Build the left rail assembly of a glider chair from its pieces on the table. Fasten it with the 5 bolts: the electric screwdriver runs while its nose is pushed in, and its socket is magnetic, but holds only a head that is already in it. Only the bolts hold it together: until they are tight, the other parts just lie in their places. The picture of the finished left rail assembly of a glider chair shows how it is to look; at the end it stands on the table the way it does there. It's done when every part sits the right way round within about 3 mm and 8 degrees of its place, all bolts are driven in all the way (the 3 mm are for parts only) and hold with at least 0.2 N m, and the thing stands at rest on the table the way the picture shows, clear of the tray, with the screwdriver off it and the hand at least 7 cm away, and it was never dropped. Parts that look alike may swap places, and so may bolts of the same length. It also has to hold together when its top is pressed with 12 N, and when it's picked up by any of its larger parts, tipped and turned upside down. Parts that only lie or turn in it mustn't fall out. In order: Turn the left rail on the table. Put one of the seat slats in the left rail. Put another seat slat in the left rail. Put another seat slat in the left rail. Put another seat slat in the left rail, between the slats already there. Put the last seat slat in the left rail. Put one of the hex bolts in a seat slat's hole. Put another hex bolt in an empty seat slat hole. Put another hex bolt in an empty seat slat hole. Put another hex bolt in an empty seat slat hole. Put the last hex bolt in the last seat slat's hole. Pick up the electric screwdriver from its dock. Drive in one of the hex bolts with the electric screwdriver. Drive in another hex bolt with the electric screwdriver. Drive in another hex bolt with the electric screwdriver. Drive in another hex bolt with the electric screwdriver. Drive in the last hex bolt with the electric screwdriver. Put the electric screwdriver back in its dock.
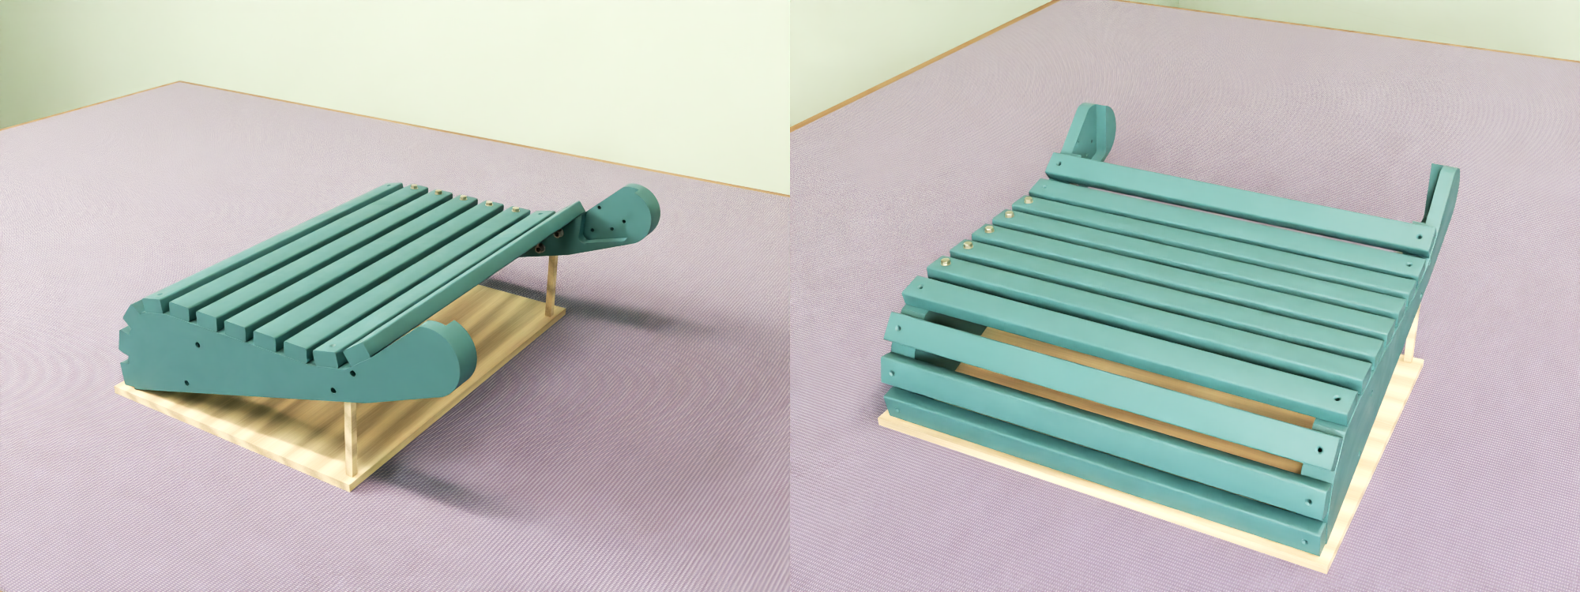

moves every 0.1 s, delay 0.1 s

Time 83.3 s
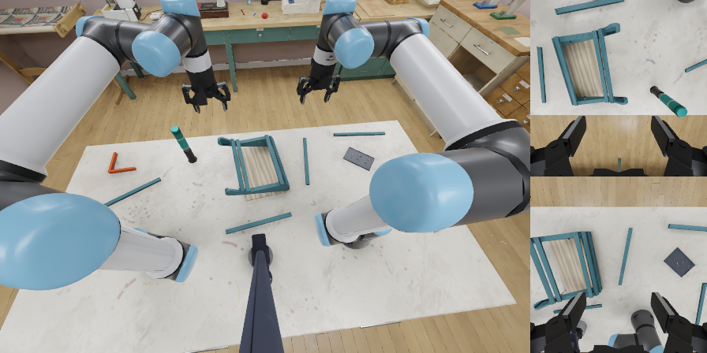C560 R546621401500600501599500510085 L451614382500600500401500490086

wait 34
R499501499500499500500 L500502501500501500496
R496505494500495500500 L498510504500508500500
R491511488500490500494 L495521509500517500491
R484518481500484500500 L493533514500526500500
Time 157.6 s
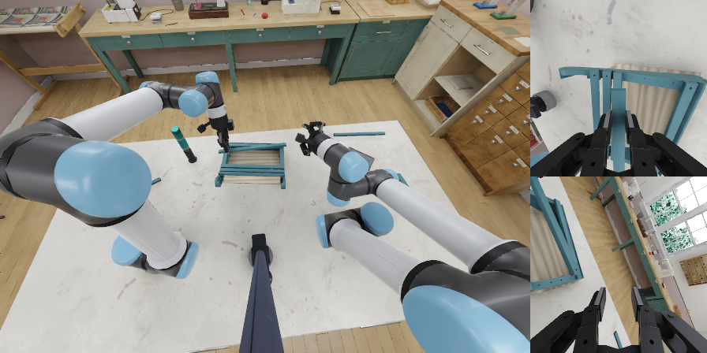C560 R539638380468542585536422552036 L455668382508596474499527596019

R544499522483507507500 L500524508522505506500
R545498523483508507503 L500525505511503503500
R545500523484508507500 L499523503504501501500
R546502523484509506497 L499519502
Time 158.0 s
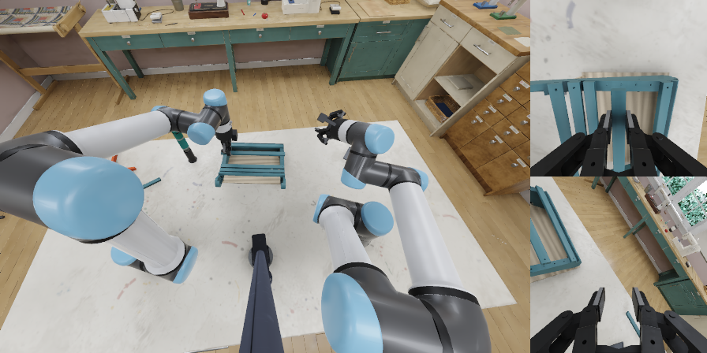C560 R558638390472559576550442564040 L455678385500600499504501600019

R544503523484510506500 L500511500
R543504524484511505500
R543506525484511504500 L500500500
R543508526485512504500
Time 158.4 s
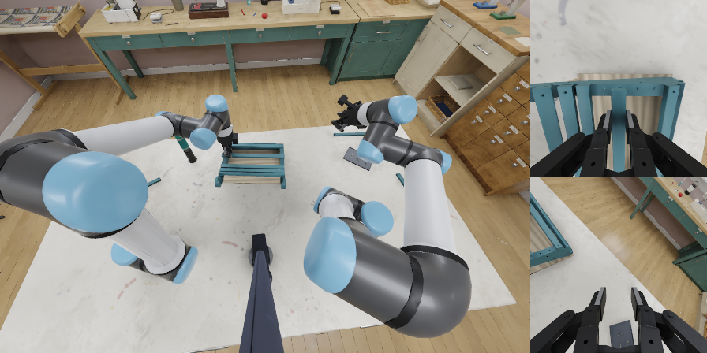C560 R577640401476573564564463567036 L455682385500600500504500600019

R542511525485513504500
R542513523485513503500
R542517522485513502500
R541522521485514502500
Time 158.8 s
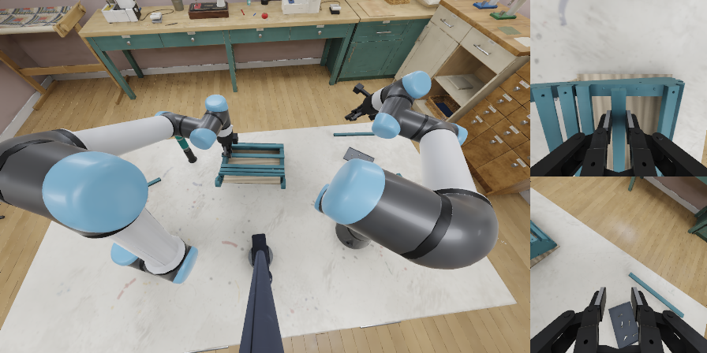C560 R596645411481585549578483560036 L455682385500600500504500600019

R539525521486514501500
R538526522486514500500
R536529521487515499500
R533531520487515499503
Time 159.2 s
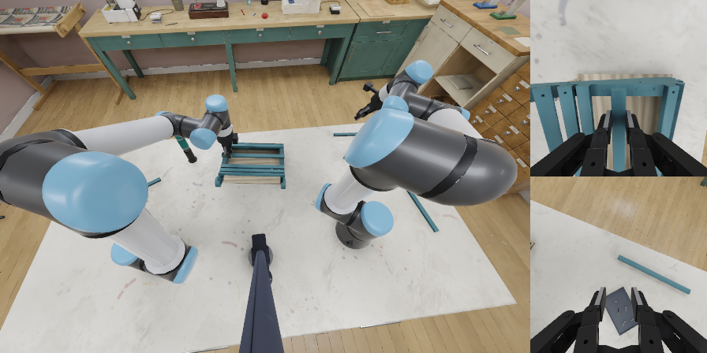C560 R614656420487594532590497544036 L455682385500600500504500600019

R532532519488515498500
R533534518488515497496
R531532516489514497500
R530531516489513497500
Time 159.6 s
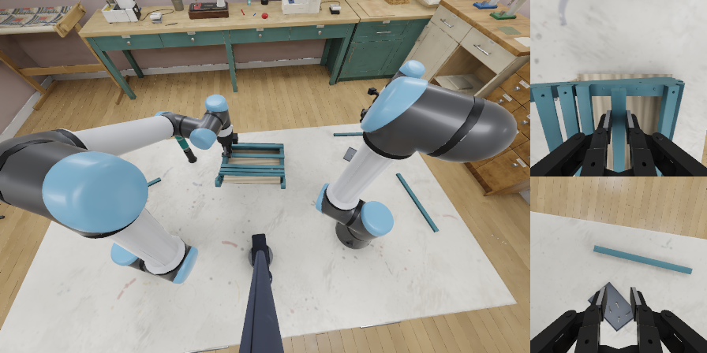C560 R628670428494599516597502523034 L455682385500600500504500600019

R526526514491511497500
R521521511493510497500
R515515508495508497500
R511512506496505497500
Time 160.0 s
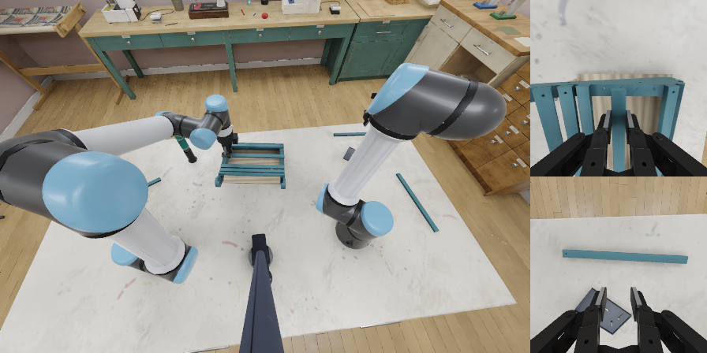C560 R639681433498600503600501507034 L455682385500600500504500600019

R507507504
R502502502499501499500
hold
R500500500
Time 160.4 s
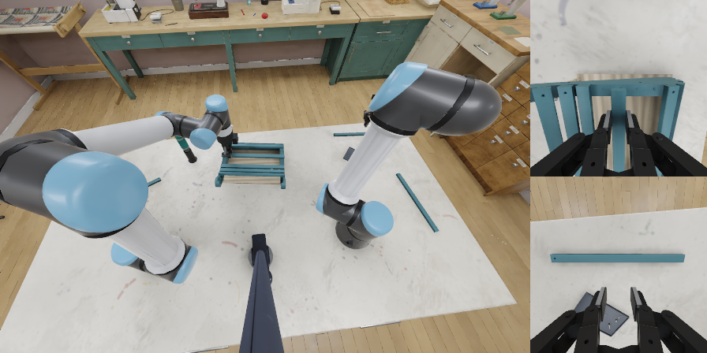C560 R641683435501600500600499503034 L455682385500600500504500600019

hold
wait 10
L500502500
L500504500
L500505501501500500500
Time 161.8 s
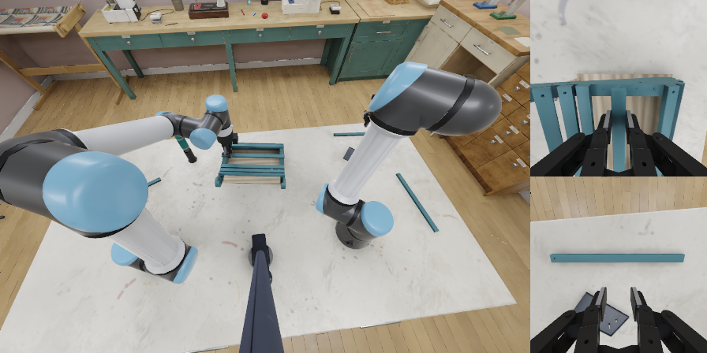C560 R641683434501600500600499503034 L455683385500600500504500600019

L500505501
L500505500
L500505499
L500504500
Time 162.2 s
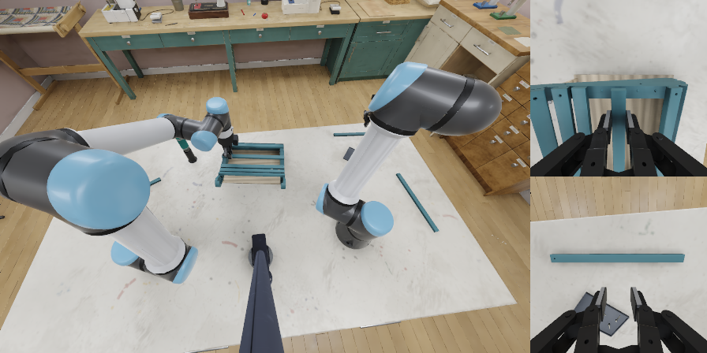C560 R641683434501600500600499503034 L455685386499600500504500600019

L500502500
hold
L500500500500500500514
L500500500500500500508
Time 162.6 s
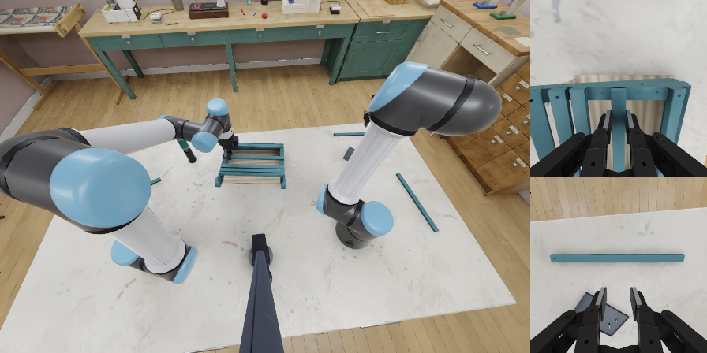C560 R641683434501600500600499503034 L455686386499600501504499600019

hold
hold
hold
L500497500
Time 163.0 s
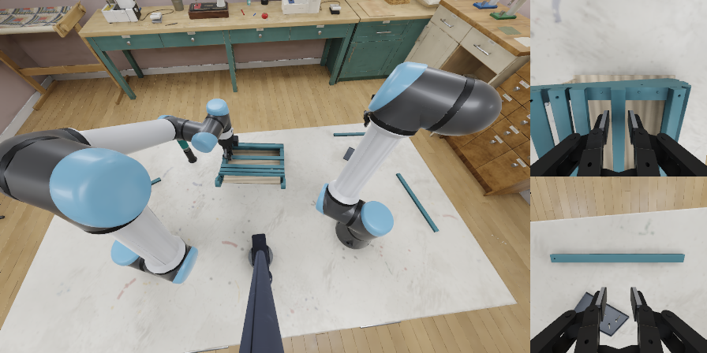C560 R641683434501600500600499503034 L455686386499600501504499600027

L500495500
L500493500
L500493500
hold
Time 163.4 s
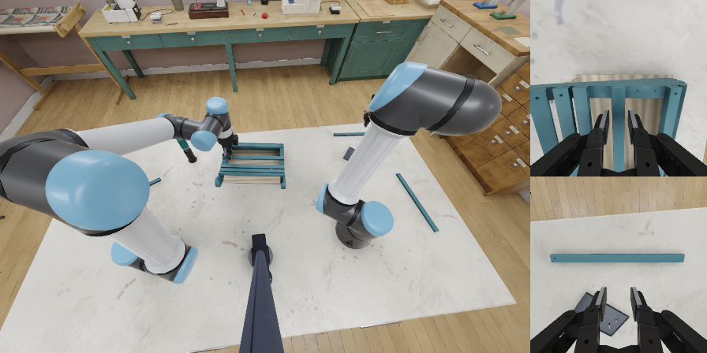C560 R641683434501600500600499503034 L455684386499600501504499600027

hold
hold
L500500500
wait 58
R504502501500494500500 L499493499
R510504503500485500500 L497484498
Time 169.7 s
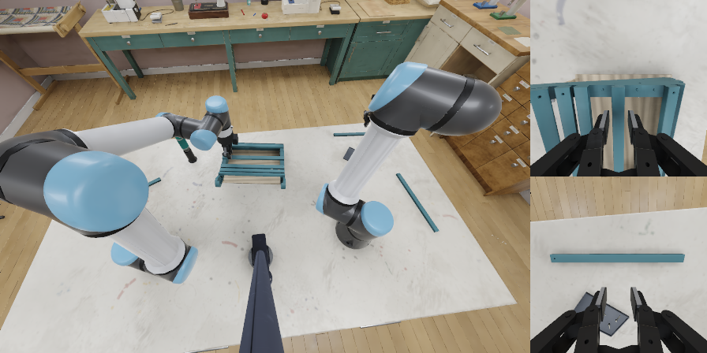C560 R641683434501600500600499503034 L455683386499600501504499600027

R516507505500474501500 L485484494500493499500
R521509507500465501500 L468491488500484499500
R524511507500460500500 L457498484500478500500
R526510507501458500500 L453500482500476501505
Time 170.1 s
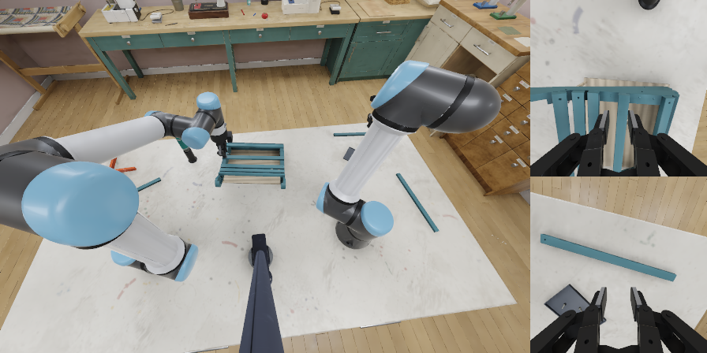C560 R648686437500600500592500539034 L448678383500600501492499600027

R526511507501456500500 L452502482499476501500
R527510508501456500500 L453503482499476500500
R526511508500459499500 L453503482500476500497
R525512507500460499500 L452502482500475501500
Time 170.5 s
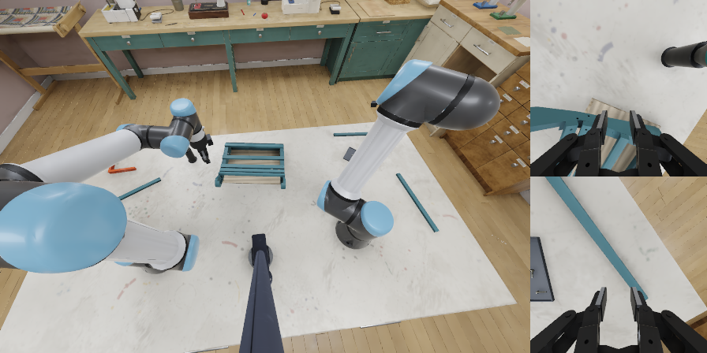C560 R659691440499600500549500587034 L427678375501600501457500590032

R519514505501467500500 L454502482499476501500
R514516504501476500500 L453503482499476501500
R509516502500487499500 L452503482499475501500
R504515501500495499500 L452502482499475501500
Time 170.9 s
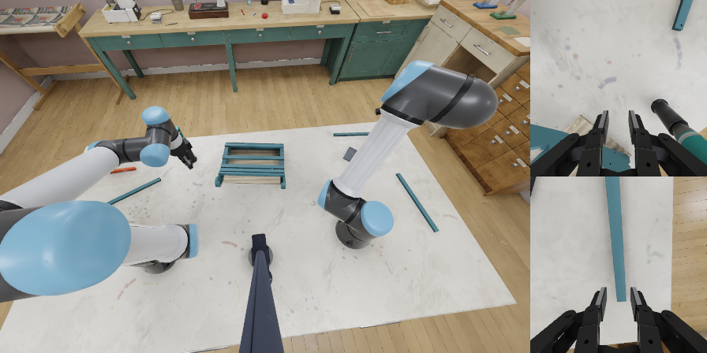C560 R668697442499600500501500600034 L406679367501600501427500569029

R501510500 L453501482499476501505
R500504500 L453501482500476501503
L453502483500476501500
L452503483499476501500
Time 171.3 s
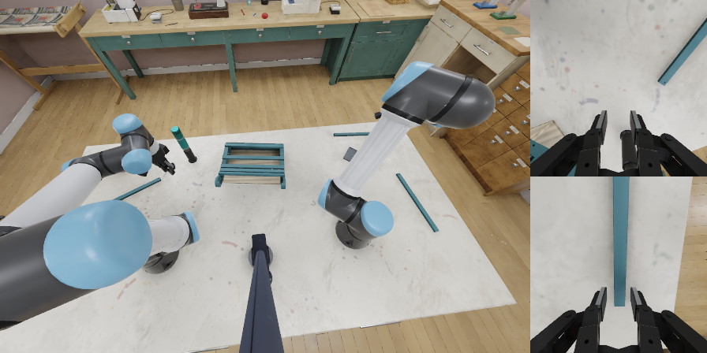C560 R669701442500600500496500600034 L385680359501600501407500538031

L452503483499476501500
L453503482499476501500
L453503481499476501500
L452504481499476501505
